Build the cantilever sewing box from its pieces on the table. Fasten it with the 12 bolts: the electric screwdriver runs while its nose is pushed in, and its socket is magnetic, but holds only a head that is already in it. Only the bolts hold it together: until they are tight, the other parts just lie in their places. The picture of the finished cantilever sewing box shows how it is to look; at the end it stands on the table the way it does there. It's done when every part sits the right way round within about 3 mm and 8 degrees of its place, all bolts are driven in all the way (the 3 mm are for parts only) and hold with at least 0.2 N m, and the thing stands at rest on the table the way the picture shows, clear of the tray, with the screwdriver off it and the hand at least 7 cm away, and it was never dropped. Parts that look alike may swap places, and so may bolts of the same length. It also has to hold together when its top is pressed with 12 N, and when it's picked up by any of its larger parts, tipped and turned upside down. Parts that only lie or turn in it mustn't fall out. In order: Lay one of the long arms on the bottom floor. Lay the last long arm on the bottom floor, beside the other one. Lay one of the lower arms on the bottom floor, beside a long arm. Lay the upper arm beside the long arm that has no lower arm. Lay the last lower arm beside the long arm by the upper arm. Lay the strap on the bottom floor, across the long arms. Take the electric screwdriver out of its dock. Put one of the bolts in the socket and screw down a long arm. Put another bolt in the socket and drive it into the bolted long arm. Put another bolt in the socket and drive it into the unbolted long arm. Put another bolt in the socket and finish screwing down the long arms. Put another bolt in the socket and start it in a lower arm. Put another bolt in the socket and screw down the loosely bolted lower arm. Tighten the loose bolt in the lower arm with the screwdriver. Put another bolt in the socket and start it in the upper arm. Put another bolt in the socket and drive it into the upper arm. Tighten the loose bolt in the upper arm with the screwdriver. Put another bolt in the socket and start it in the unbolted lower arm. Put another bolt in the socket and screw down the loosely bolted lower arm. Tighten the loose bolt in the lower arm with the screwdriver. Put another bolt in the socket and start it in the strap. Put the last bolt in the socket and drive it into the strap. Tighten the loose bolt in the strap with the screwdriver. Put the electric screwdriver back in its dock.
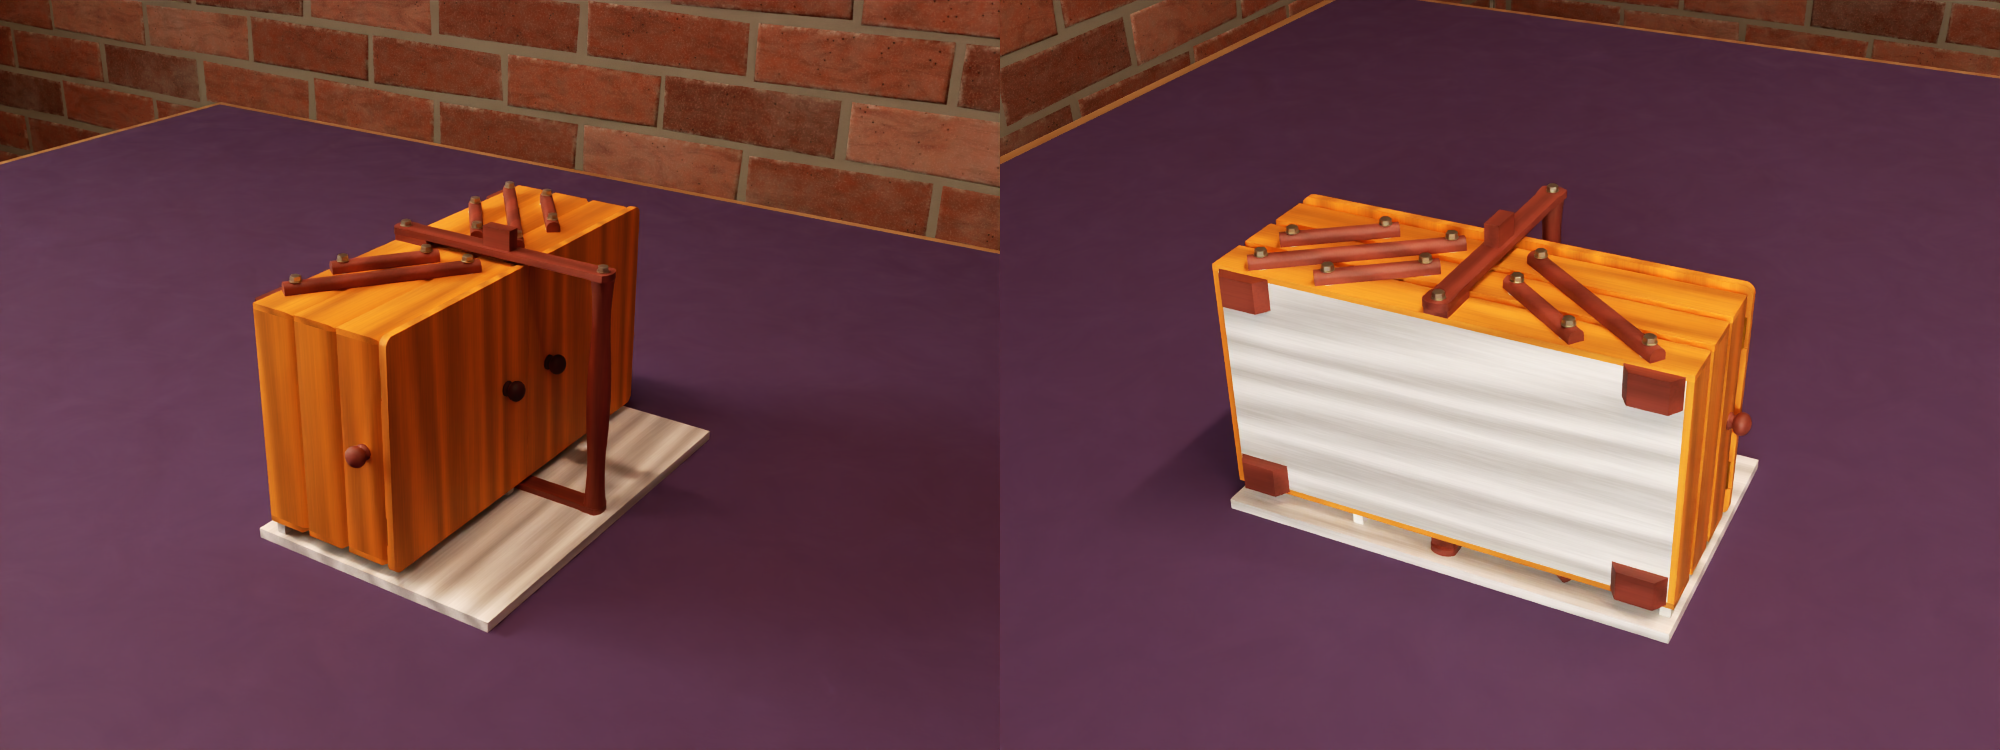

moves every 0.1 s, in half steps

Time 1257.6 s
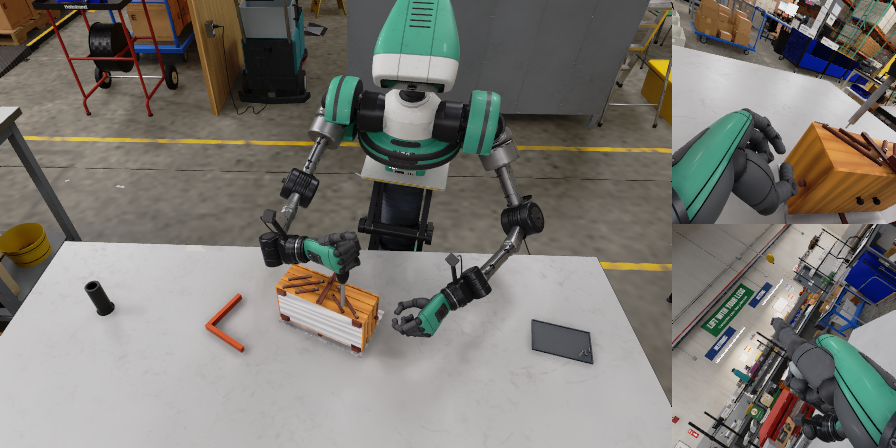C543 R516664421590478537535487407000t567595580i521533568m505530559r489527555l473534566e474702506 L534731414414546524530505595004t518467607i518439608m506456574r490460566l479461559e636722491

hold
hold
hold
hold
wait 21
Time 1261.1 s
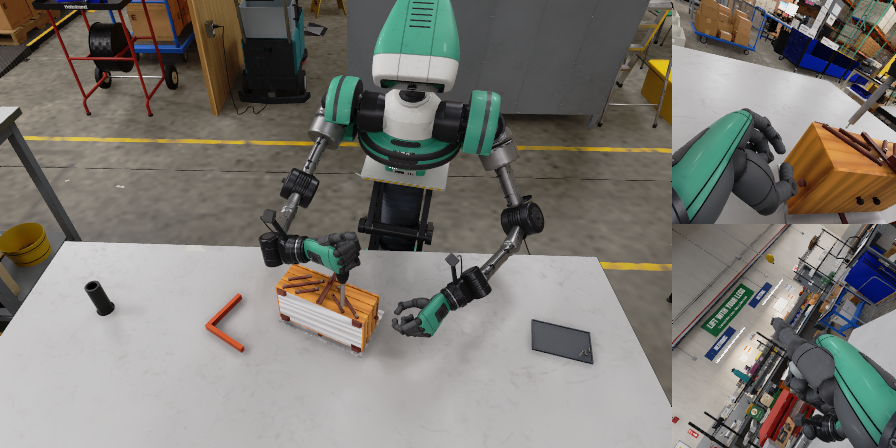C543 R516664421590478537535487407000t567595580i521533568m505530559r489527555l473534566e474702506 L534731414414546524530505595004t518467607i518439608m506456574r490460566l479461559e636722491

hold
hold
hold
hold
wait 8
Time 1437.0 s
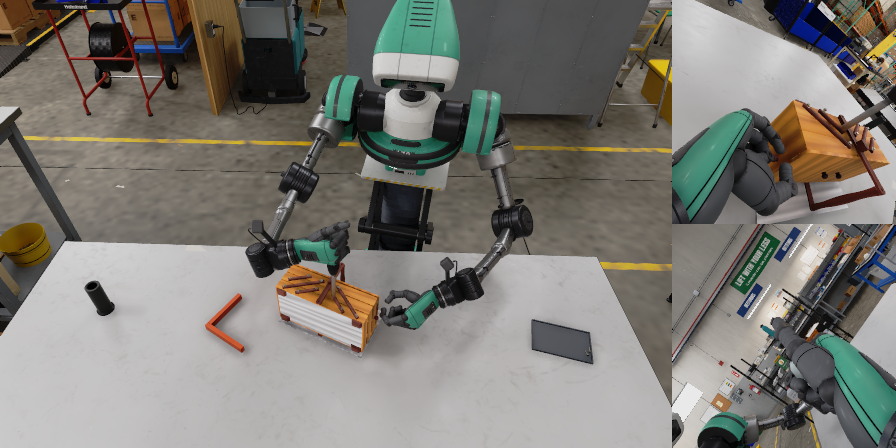C543 R508670436572480567565486425000t568594579i522533567m505530559r489528554l473534566e474695503 L528732424418535545541483590005t518467606i518439608m507456574r490460566l479461559e629725491

hold
hold
hold
hold
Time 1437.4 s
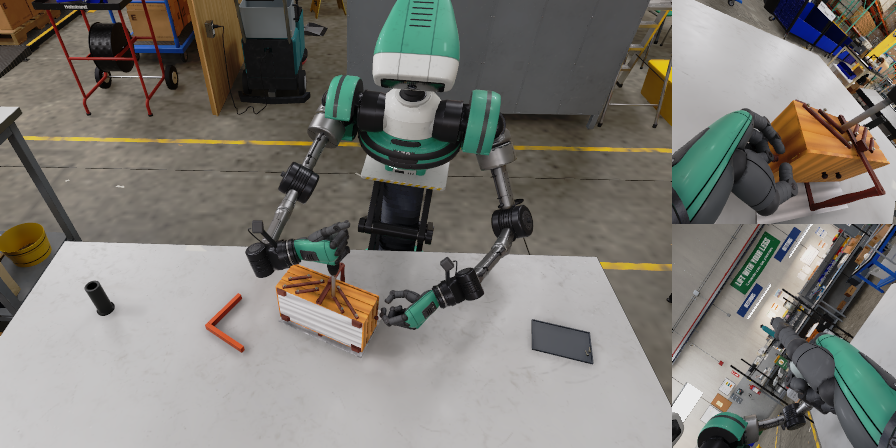C543 R508670436572480567565486425000t568594579i522533567m505530559r489528554l473534566e474695503 L528732424418535545541483590005t518467606i518439608m507456574r490460566l479461559e629725491

hold
hold
hold
hold
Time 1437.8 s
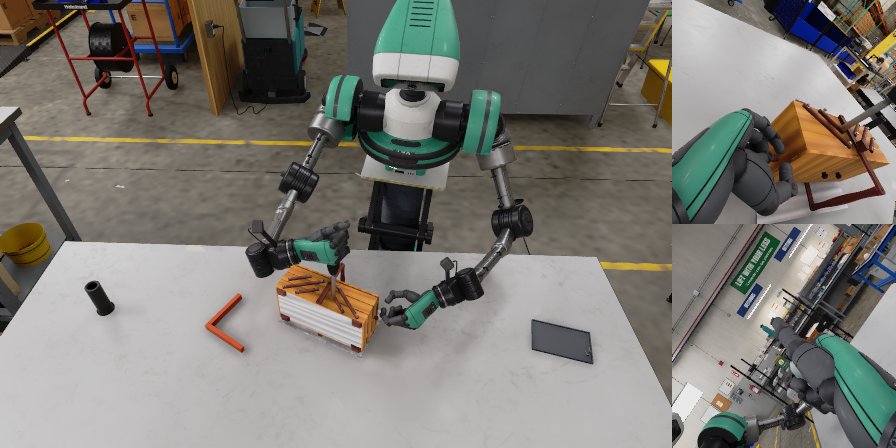C543 R508670436572480567565486425000t568594579i522533567m505530559r489528554l473534566e474695503 L528732424418535545541483590005t518467606i518439608m507456574r490460566l479461559e629725491

hold
hold
hold
hold
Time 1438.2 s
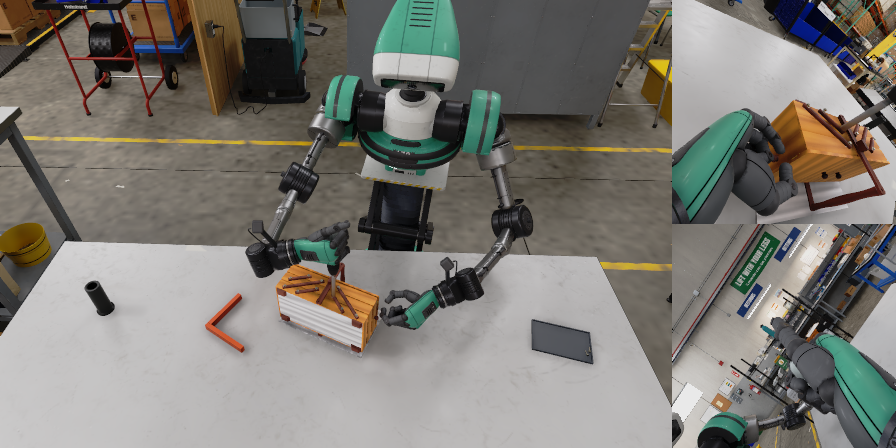C543 R508670436572480567565486425000t568594579i522533567m505530559r489528554l473534566e474695503 L528732424418535545541483590005t518467606i518439608m507456574r490460566l479461559e629725491

hold
hold
hold
hold
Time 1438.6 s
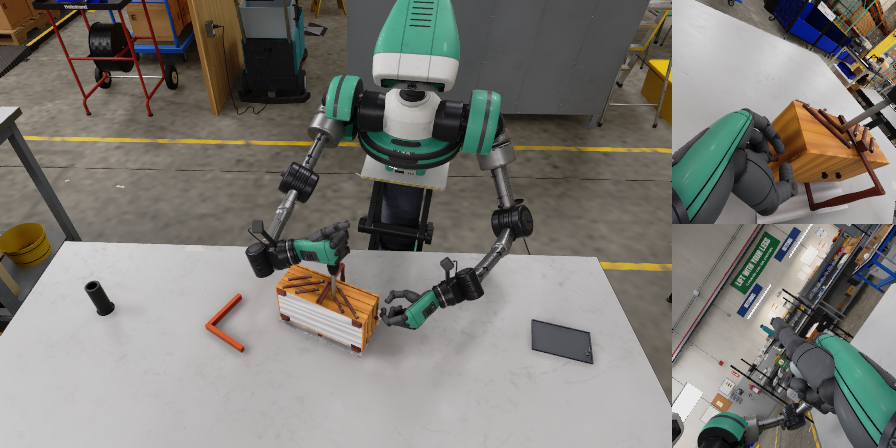C543 R508670436572480567565486425000t568594579i522533567m505530559r489528554l473534566e474695503 L528732424418535545541483590005t518467606i518439608m507456574r490460566l479461559e629725491

hold
hold
hold
hold
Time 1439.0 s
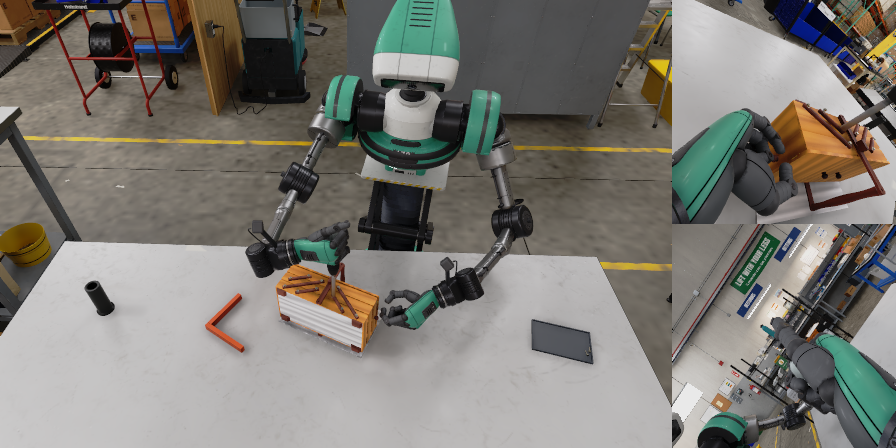C543 R508670436572480567565486425000t568594579i522533567m505530559r489528554l473534566e474695503 L528732424418535545541483590005t518467606i518439608m507456574r490460566l479461559e629725491

hold
hold
hold
hold
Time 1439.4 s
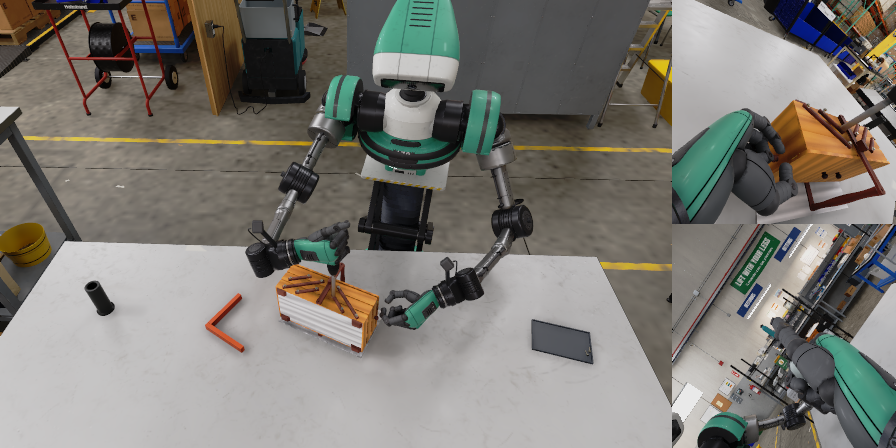C543 R508670436572480567565486425000t568594579i522533567m505530559r489528554l473534566e474695503 L528732424418535545541483590005t518467606i518439608m507456574r490460566l479461559e629725491

hold
hold
hold
hold
